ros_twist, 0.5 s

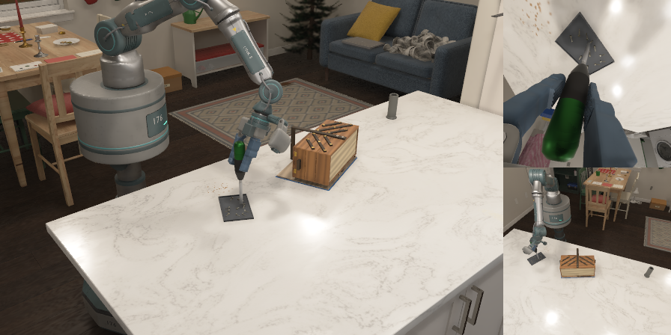R 588 -223 913, -21 -43 -88, 90 -43 -1, 36. Base. Camera 1124 -1556 1674, -31 83 -47, 94 35 -1

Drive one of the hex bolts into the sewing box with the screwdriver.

twist: {linear: {x: -0.041, y: -0.094, z: 0.000}, angular: {x: 0.63, y: -0.11, z: -0.26}}
gripper: {position: 0.000}
cmd_vel: {linear: {x: 0.000, y: 0.000}, angular: {z: 0.000}}
